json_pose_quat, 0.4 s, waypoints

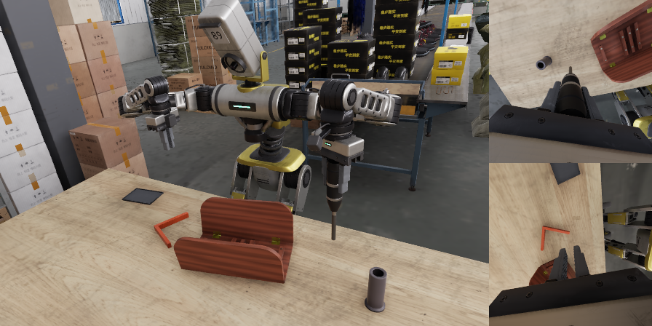R 346 -165 1043, 0 0 -100, -100 -3 0, 14. L 427 454 1068, 0 0 -100, -43 -90 0, 37. Base. Camera 1087 664 1462, -74 -52 -43, -53 84 -10
{"right": {"position": [0.346, -0.165, 1.043], "rotation": [0.000, -0.717, 0.697, 0.002], "gripper": 0.014}, "left": {"position": [0.427, 0.454, 1.068], "rotation": [0.001, 0.975, -0.222, 0.000], "gripper": 0.037}, "base": [0.000, 0.000, 0.000]}

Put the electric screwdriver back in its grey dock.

{"right": {"position": [0.346, -0.166, 1.043]}, "left": {"position": [0.451, 0.571, 1.044], "rotation": [-0.001, 0.907, -0.421, 0.000], "gripper": 0.000}}
